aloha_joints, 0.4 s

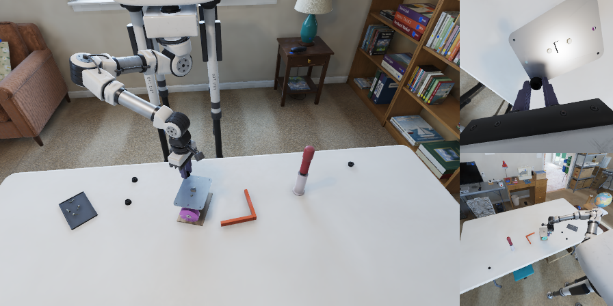R joints 56 105 -103 123 -84 71 4, 644 21 116, 0 1 -100, 87 -50 -1, 23. Torso joints 648. Base. Camera 1331 127 851, -72 6 -69, 9 100 -1
[0.982, 1.824, -1.799, 2.142, -1.465, 1.238, 0.064, 0.21, 0.648, 0.000, 0.000, 0.000]

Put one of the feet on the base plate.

[0.978, 1.821, -1.804, 2.138, -1.470, 1.236, 0.064, 0.00, 0.648, 0.000, 0.000, 0.000]
